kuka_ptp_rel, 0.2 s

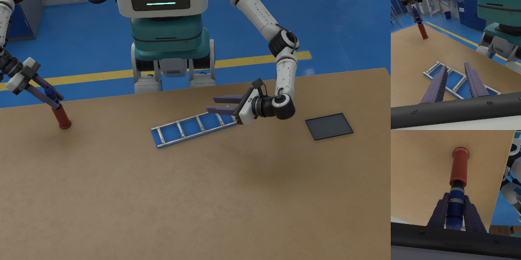R joints 73 94 -82 99 -50 71 100, 389 -388 897, 17 62 -76, -96 27 0, 30. L joints 56 39 -46 62 -56 107 -93, 446 172 912, -44 -80 -41, -87 49 0, 40. Torso joints 311. Base. Camera 1350 150 1920, -62 -3 -78, 1 100 -5

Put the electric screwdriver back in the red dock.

R: PTP_REL {A1 -0.16, A2 -0.10, A3 -0.16, A4 -0.08, A5 0.01, A6 -0.25, A7 -0.18}
R: GRIP(0.0)
L: PTP_REL {A1 0.02, A2 -0.03, A3 -0.01, A4 -0.06, A5 -0.01, A6 0.02, A7 -0.02}
